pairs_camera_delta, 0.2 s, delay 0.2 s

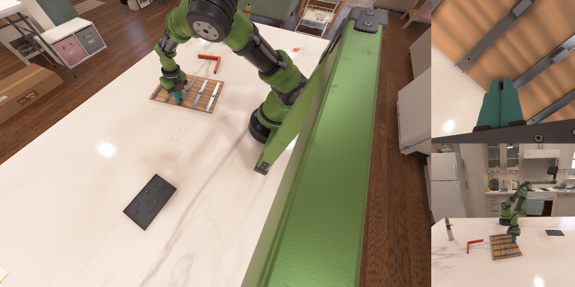R -167 -204 701, -1 49 87, 75 -57 33, 5. Camera 530, 0 -50 -87

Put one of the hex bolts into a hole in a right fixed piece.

position x=+0 y=+1 z=+0 rotation rx=-0.5 ry=+0.0 rz=+0.0 grip=+15
